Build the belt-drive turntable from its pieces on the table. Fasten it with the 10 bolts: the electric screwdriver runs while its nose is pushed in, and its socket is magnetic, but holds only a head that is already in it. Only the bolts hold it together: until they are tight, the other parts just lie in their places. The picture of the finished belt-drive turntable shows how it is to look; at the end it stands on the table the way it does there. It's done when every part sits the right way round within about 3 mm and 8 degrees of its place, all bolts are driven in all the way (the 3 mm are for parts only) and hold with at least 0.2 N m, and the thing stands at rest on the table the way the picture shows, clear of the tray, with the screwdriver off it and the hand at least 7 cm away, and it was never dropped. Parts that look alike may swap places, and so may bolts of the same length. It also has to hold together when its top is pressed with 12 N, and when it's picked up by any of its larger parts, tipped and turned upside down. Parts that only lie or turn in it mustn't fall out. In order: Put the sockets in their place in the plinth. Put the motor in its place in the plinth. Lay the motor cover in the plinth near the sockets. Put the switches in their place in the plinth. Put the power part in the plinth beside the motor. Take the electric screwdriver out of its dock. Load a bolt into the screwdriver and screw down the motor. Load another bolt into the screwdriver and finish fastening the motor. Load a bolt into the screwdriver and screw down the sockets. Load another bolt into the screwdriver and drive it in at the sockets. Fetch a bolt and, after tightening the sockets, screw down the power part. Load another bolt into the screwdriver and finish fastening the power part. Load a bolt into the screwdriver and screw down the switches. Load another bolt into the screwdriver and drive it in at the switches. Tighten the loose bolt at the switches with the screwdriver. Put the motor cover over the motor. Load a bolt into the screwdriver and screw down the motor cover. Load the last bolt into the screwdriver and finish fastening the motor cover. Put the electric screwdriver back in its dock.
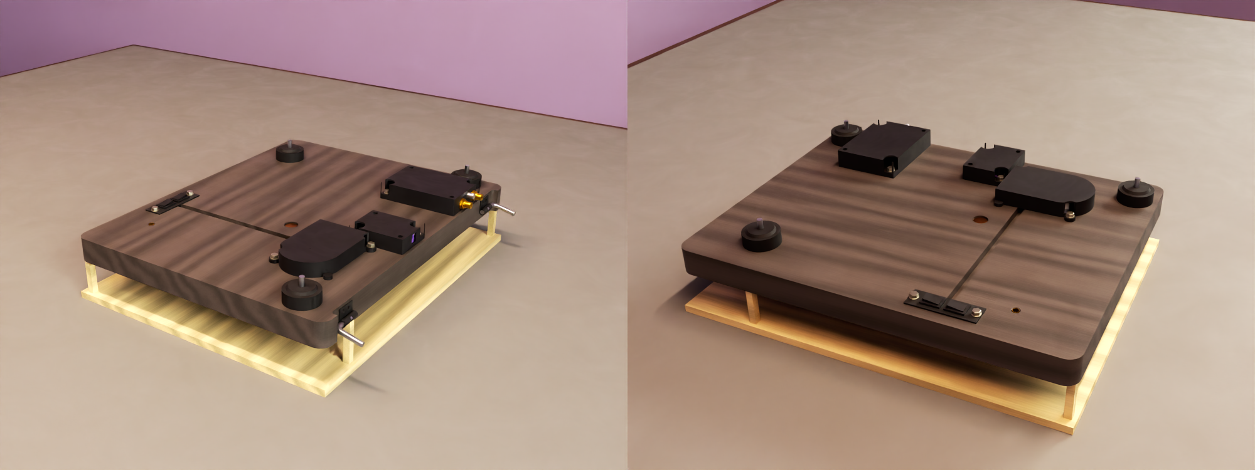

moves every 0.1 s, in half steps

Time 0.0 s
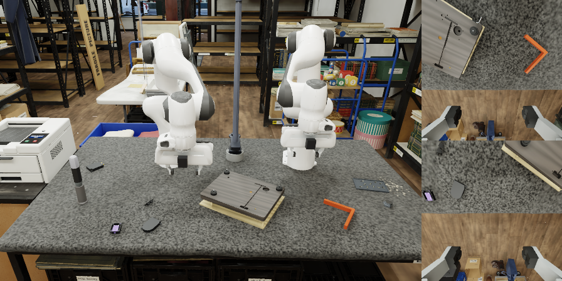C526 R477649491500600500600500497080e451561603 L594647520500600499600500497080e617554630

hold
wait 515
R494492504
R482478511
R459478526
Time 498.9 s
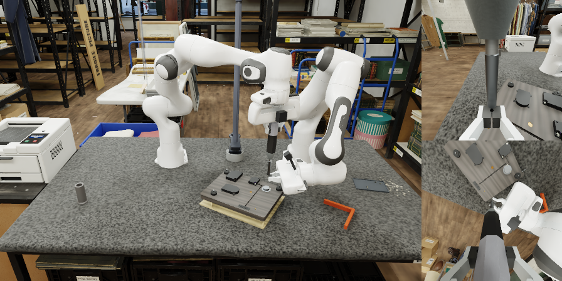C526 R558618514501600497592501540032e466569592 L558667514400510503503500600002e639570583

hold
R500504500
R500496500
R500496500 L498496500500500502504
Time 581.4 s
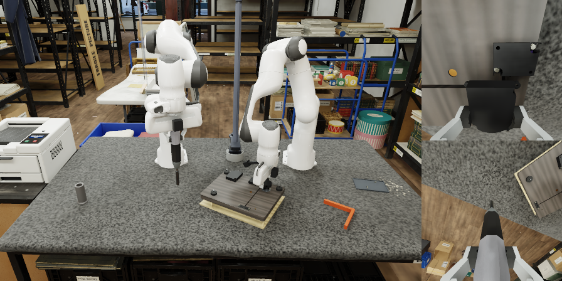C526 R469622504502600496592500540032e452555624 L562698549499600500552500585049e586564624

hold
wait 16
L500506498
L500516498
L500520498
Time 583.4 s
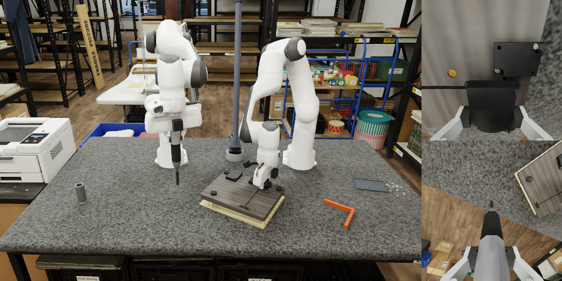C526 R469622504502600496592500540032e452555624 L562699548499600500552500585049e584565624

L500518500500498500500
L500514500
L500512500
L500510500
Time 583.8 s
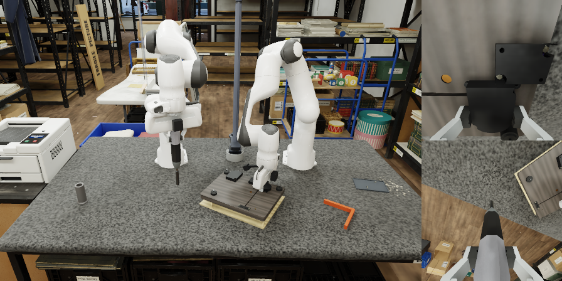C526 R469622504502600496592500540032e452555624 L562703548500600500551500586049e581567623

L502508500
L500506500
L500506500
hold
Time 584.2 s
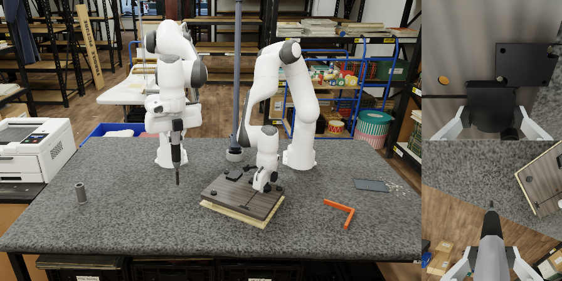C526 R469622504502600496592500540032e452555624 L562704548500600500551500586049e580568623

hold
hold
hold
hold
hold
hold
hold
L502504500
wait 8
L502502502
L504500500
hold
hold
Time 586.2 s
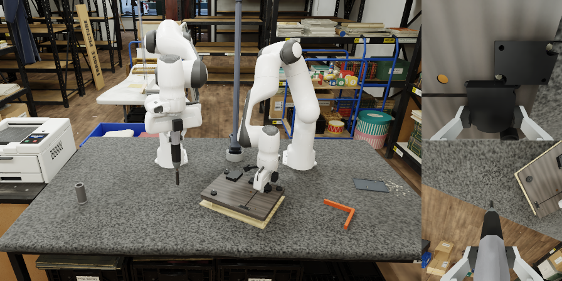C526 R469622504502600496592500540032e452555624 L562704548499600500551500586049e580568622

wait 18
L498500500
Le504498496
hold
hold
